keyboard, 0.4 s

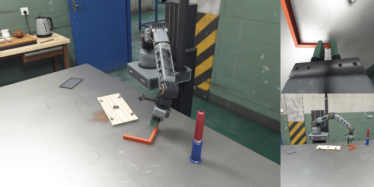R 56 670 973, -32 95 6, 17 0 99, 20. Base. Camera 1477, -1 47 88, 100 2 0

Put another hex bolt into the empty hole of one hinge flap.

> a3 f4 w3 k4 e8 l15
